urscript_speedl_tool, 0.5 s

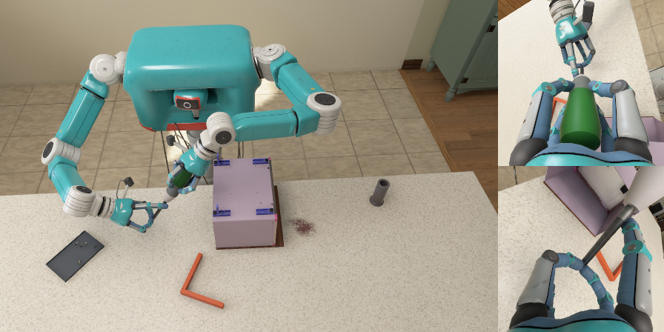R -293 973 628, 81 58 11, 11 4 -99, 0, tips 0 -5 111, 76 0 122, 0 6 110, -75 0 122. L -204 848 660, -60 77 -23, -52 -15 84, 28, tips 0 23 122, 21 0 123, 0 -19 122, -21 0 122. Base. Camera 1088, -1 76 65, 100 1 0

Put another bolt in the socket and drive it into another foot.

speedl(in_tool([-0.003, 0.001, 0.000, 0.00, 0.00, 0.00]), a=5) # right
rq_move(255) # right
set_thumb([0.000, 0.000, 0.000]) # right
set_index([0.000, 0.000, 0.000]) # right
set_middle([0.000, 0.000, 0.002]) # right
set_ring([0.000, 0.000, 0.000]) # right
speedl(in_tool([0.000, 0.000, 0.000, 0.00, 0.00, 0.00]), a=5) # left
rq_move(228) # left
set_thumb([0.000, 0.000, 0.000]) # left
set_index([0.000, 0.000, 0.000]) # left
set_middle([0.000, 0.000, 0.000]) # left
set_ring([0.000, 0.000, 0.000]) # left
set_base([0.000, 0.000, 0.000])
